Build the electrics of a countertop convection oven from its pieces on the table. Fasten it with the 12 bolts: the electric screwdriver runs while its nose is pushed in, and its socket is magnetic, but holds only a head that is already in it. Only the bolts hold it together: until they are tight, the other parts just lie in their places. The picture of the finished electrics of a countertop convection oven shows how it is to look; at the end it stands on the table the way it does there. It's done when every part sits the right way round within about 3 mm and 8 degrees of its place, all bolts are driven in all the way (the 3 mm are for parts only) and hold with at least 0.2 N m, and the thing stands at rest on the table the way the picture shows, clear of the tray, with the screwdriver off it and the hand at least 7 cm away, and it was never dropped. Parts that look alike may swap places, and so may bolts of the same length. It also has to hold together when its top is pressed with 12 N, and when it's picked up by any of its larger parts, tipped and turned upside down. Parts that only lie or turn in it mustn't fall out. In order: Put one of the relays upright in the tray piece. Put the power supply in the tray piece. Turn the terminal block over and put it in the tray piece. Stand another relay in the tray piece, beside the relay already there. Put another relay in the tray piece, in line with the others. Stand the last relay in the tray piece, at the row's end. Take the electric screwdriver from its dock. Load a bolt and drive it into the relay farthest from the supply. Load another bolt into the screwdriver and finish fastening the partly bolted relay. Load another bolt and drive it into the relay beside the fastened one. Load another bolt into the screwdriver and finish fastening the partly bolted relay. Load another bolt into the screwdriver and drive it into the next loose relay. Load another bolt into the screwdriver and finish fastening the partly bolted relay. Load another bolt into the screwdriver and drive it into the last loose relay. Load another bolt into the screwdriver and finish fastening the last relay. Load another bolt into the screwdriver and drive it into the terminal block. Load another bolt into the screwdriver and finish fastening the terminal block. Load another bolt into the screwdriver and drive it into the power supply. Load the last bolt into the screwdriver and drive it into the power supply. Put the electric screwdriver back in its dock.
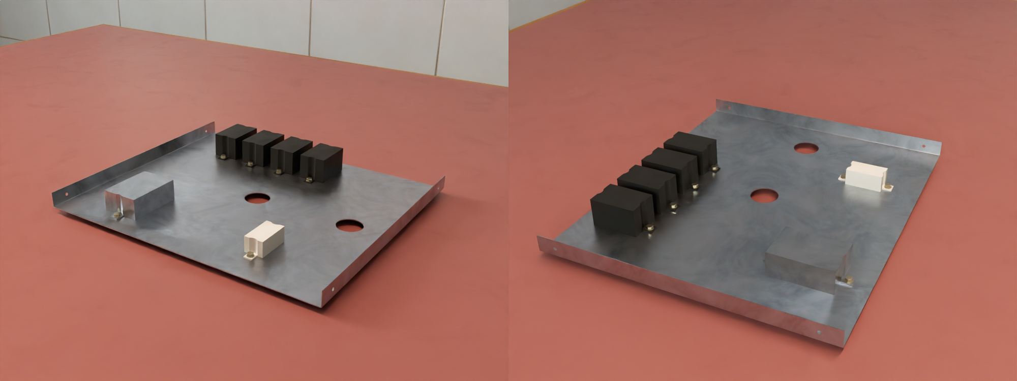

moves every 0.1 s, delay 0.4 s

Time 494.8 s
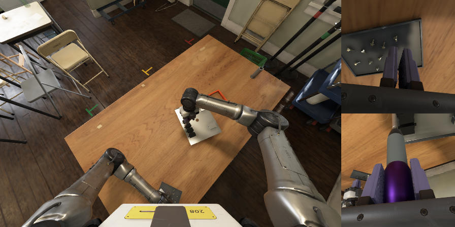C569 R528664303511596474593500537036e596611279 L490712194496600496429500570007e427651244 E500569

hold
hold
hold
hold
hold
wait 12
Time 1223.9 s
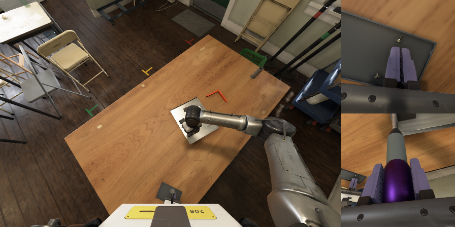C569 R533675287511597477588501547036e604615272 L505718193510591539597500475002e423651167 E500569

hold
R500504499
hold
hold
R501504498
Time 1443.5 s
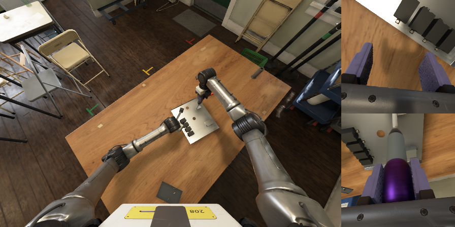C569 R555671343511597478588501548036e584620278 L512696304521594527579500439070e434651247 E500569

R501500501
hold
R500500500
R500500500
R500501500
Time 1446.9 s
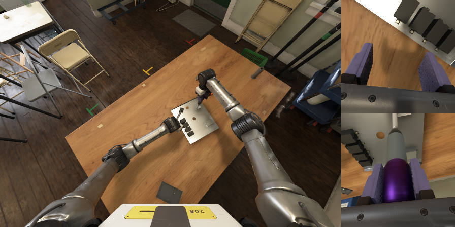C569 R555673343510597478588502548036e583620278 L512696304521594527579500439070e434651246 E500569

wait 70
R501503500
R501504500
hold
R500504500
hold
R500505499
R501505499
hold
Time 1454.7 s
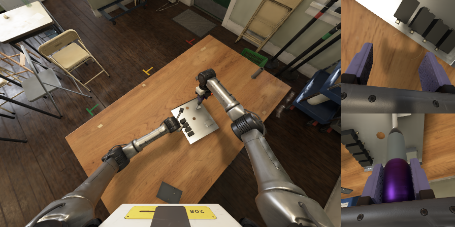C569 R555674343510597477588502548036e583620278 L512696304521594527579500439070e434651246 E500569

hold
R502505499
R500504499
R500503499
hold
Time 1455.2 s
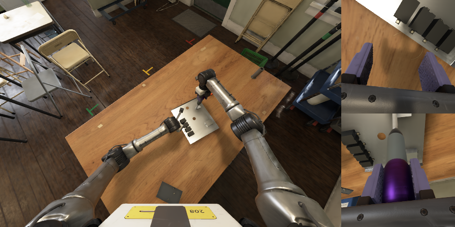C569 R555674343510597477588502548036e583620278 L512696304521594527579500439070e434651246 E500569

hold
hold
R501505498
hold
hold
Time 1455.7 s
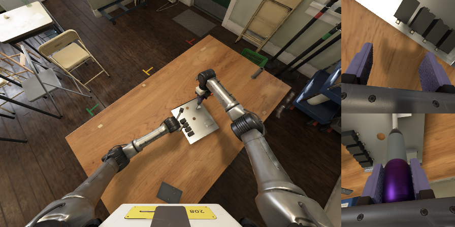C569 R555674343510597478588502548036e583620278 L512696304521594527579500439070e434651246 E500569

hold
R501505498
hold
R501505498
hold
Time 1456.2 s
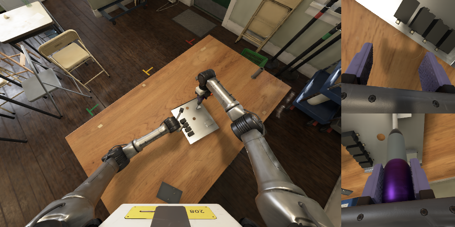C569 R555674343509597478588502548036e583620278 L512696304521594527579500439070e434651246 E500569

R501505497
hold
R501505496
R501505497
hold
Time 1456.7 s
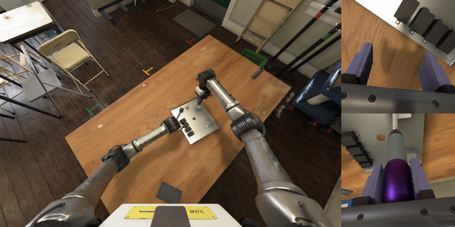C569 R555674343509597479588502548036e583620278 L512696304521594527579500439070e434651246 E500569

hold
hold
hold
hold
hold
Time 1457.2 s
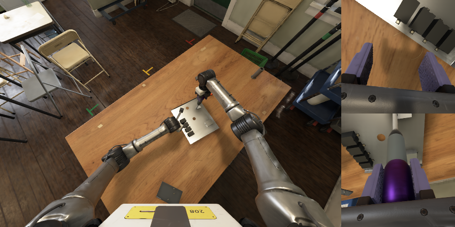C569 R555674343509597479588502548036e583620278 L512696304521594527579500439070e434651246 E500569

hold
hold
R501506497
hold
R502506497
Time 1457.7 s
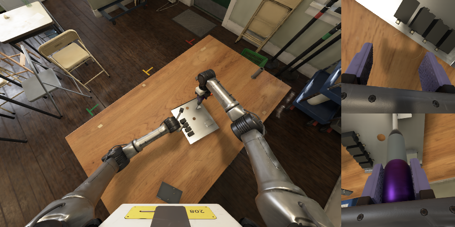C569 R555674343509597479588502548036e583620278 L512696304521594527579500439070e434651246 E500569

hold
hold
hold
hold
hold
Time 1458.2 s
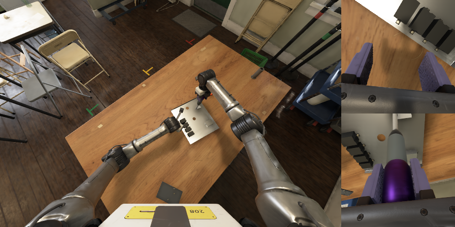C569 R555674343509597479588502548036e583620278 L512696304521594527579500439070e434651246 E500569

hold
hold
hold
hold
hold
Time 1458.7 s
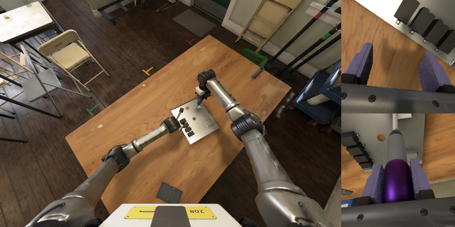C569 R555674343509597479588502548036e583620278 L512696304521594527579500439070e434651246 E500569

hold
hold
hold
hold
hold
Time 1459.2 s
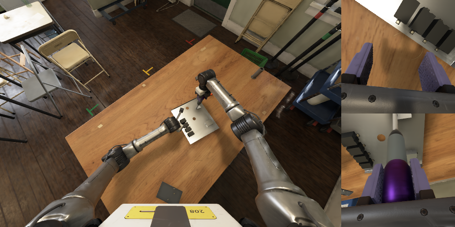C569 R555674343509597479588502548036e583620278 L512696304521594527579500439070e434651246 E500569

hold
hold
hold
hold
hold
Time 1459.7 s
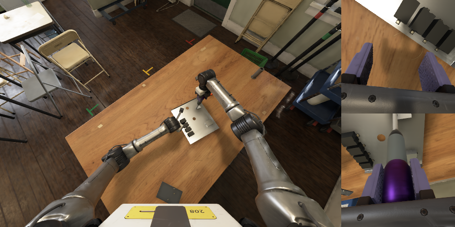C569 R555674343509597479588502548036e583620278 L512696304521594527579500439070e434651246 E500569

hold
hold
hold
hold
hold
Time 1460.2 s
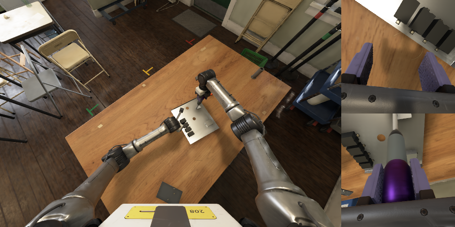C569 R555674343509597479588502548036e583620278 L512696304521594527579500439070e434651246 E500569

hold
hold
hold
hold
hold
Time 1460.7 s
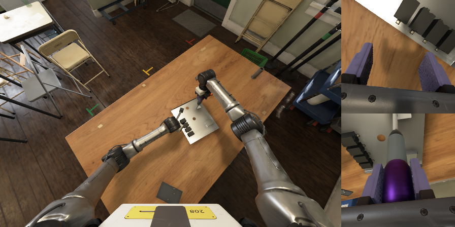C569 R555674343510597479588502548036e583620278 L512696304521594527579500439070e434651246 E500569

hold
hold
hold
hold
R501505497
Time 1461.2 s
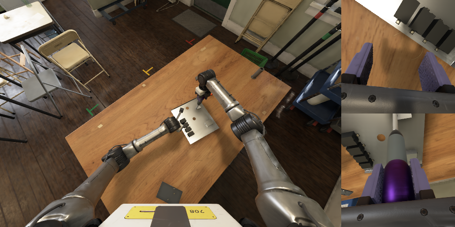C569 R555675343509597479588502548036e583620278 L512696304521594527579500439070e434651246 E500569

R501504497
R501503497
R502501497
R502499498
R502499498
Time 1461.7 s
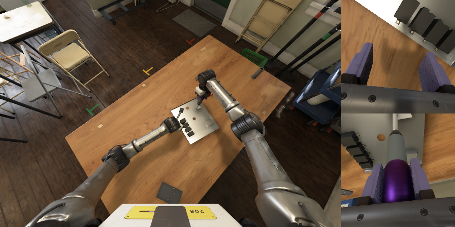C569 R555674343509597479588502548036e583620278 L512696304521594527579500439070e434651246 E500569

R501499498
hold
hold
hold
hold
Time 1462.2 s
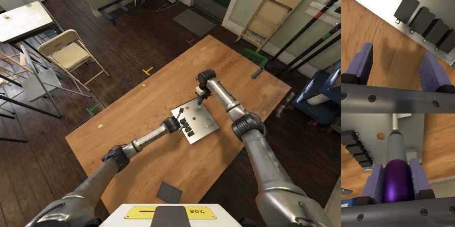C569 R555673343510597479588502548036e584620278 L512696304521594527579500439070e434651246 E500569

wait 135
L501500500
L503501502
L506502505501500499500
L511503510502500498500
L515504515503500498500
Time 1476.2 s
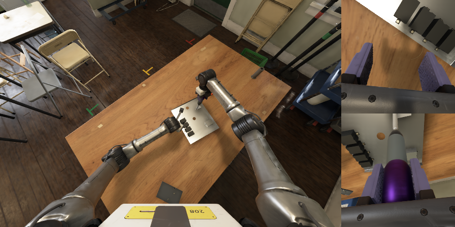C569 R555674343510597479588502547036e584620278 L512696304521594527579500439070e434651247 E500569

L520506520504501497500
L523508523504501497500
L524508522504501497500
L525507522504501497500
L524508522504500496500
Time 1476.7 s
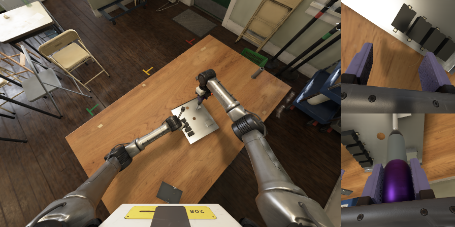C569 R555674343510597479588502548036e584620278 L519698310524592531579500438070e441649249 E500569

L524507524504500496500
L523507523504501496500
L522507523504501497500
L521508520504500497500
L520506516504500497500
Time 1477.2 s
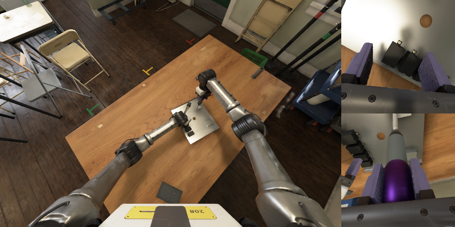C569 R555674343510597479588502547036e584620278 L530702321529589536578500437070e455645255 E500569

L515504511
L508502507502500499500
L503500504
hold
hold
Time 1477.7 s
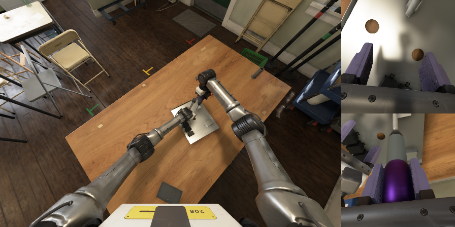C569 R555674343510597479588502547036e584620278 L541706332534584541577500436070e469637260 E500569

hold
hold
hold
hold
hold
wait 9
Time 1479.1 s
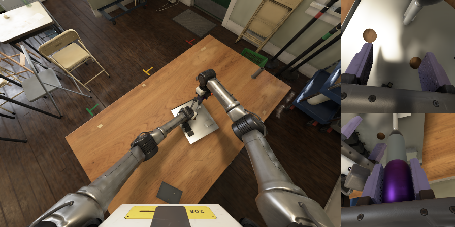C569 R555674343510597479588502548036e584620278 L542706333534584542577500437070e471637261 E500569

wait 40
R501499500
R501499500500500499500
R500499500500500500500
R500499501
R500498501501500500500
R500498501
hold
hold
hold
hold
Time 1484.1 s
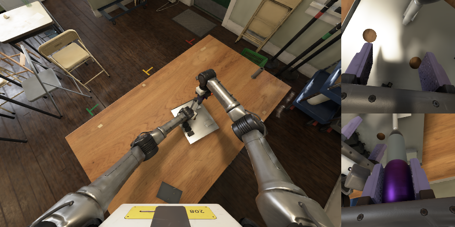C569 R555673343509597480588501547036e584620278 L542706333534584542577500437070e471637261 E500569

hold
hold
hold
hold
hold
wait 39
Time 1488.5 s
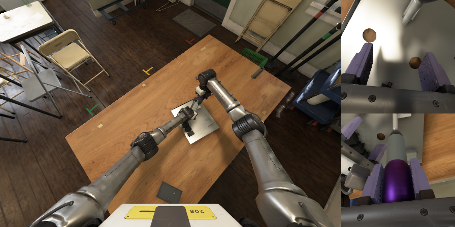C569 R555673343509597480588501547036e584620278 L542706333534584542577500437070e471637261 E500569

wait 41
R500499500
hold
R501500500
hold
R501500500
R500500500
R501500500
R501500500
hold
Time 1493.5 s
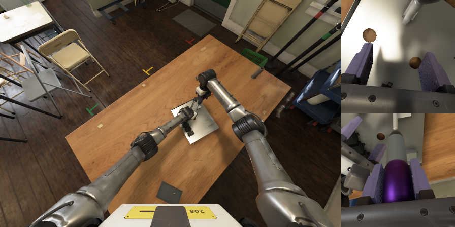C569 R555674343509597480588502547036e584621277 L542706333534584542577500437070e471637261 E500569

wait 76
R500501500
hold
R500502500
R501503499
R501503499
R501503499
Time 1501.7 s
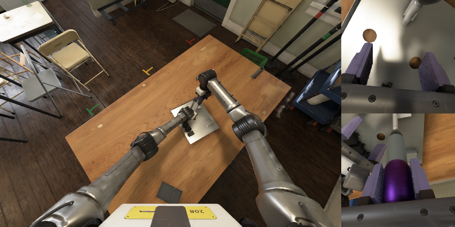C569 R555674343509597480588502547036e584621277 L542706333534584542577500437070e471637261 E500569

hold
R500503499
hold
hold
R500503498
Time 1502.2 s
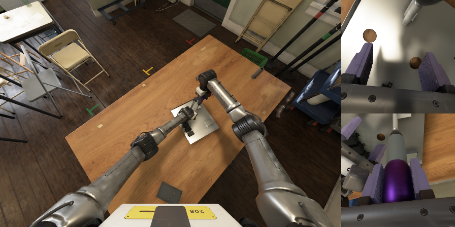C569 R555674343509598480588502547036e585621277 L542706333534584542577500437070e471637261 E500569

hold
hold
R501503499
hold
hold
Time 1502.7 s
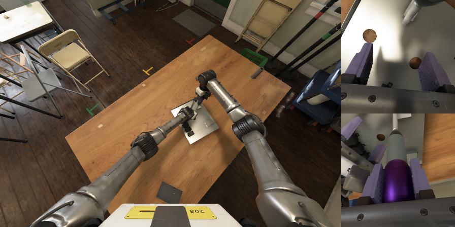C569 R555674342509598480588502547036e585621277 L542706333534584542577500437070e471637261 E500569

hold
hold
hold
hold
hold
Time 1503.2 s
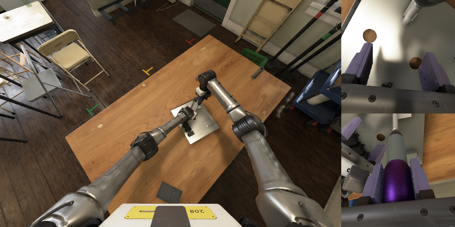C569 R555674342509598480588502547036e585621277 L542706333534584542577500437070e471637261 E500569

hold
hold
hold
hold
hold
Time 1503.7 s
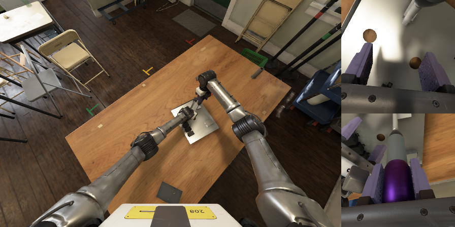C569 R555675342509598480588502547036e585621277 L542706333534584542577500437070e471637261 E500569

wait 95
R500503499
hold
R500503499
R500504499
hold
hold
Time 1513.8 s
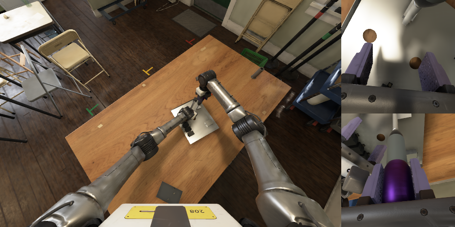C569 R555675342509598480588502547036e584621277 L542706333534584543577500437070e471637261 E500569

hold
hold
R500504499
hold
hold
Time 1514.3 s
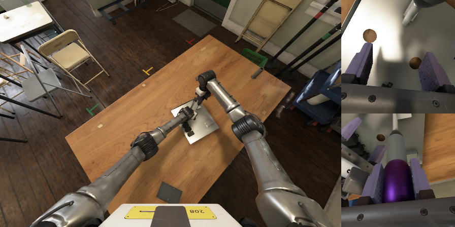C569 R555675343509598480588502547036e584621277 L542706333534584542577500437070e471637261 E500569

hold
hold
hold
R501503499
hold
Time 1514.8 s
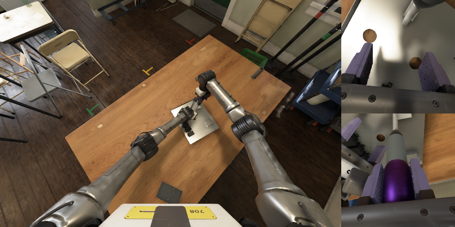C569 R555675343509597480588502547036e584621277 L542706333534584543577500437070e471637261 E500569

R501504499
R501504499
hold
hold
hold
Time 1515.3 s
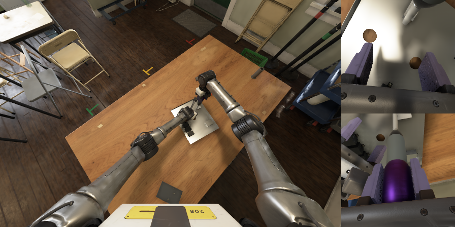C569 R555675343509597480588502548036e584621277 L542706333534584542577500437070e471637261 E500569

R500504498
hold
hold
R500504499
hold
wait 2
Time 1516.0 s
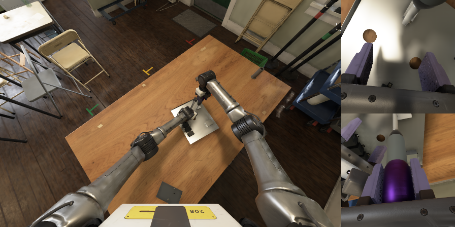C569 R555675342509598480588502548036e584621277 L542706333534584543577500437070e471637261 E500569

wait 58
R500503498
R501501498
R501499498
R501498498
R501496498
R501495499
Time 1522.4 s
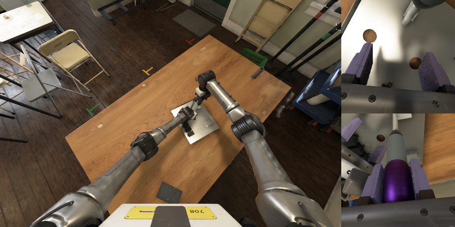C569 R555675342509598480588502547036e584621277 L542706333534584542577500437070e471637261 E500569

R501493500
R500492501
hold
R500497501
hold
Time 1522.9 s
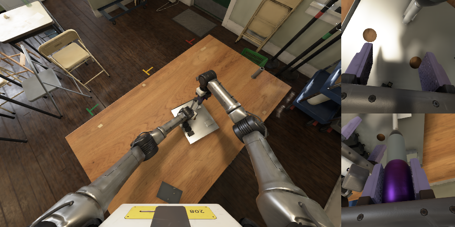C569 R555673342509598480588502547036e585621277 L542706333534584542577500437070e471637261 E500569

hold
R500499501
hold
hold
hold
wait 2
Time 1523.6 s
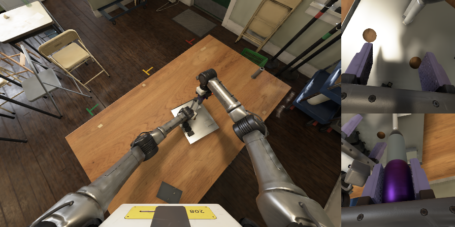C569 R555672342509597480588502547036e585621277 L542706333534584542577500437070e471637261 E500569

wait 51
R500495500 L500497499
R500491500 L499495496499501500500
R500486500 L496493488499503501500
R500483499 L494493479499504503460
R500481499 L493497466498505504460
R501482499 L493501456497506504460e473519483
R501485500 L491503450497508504500
R500489501 L489502448497508505460
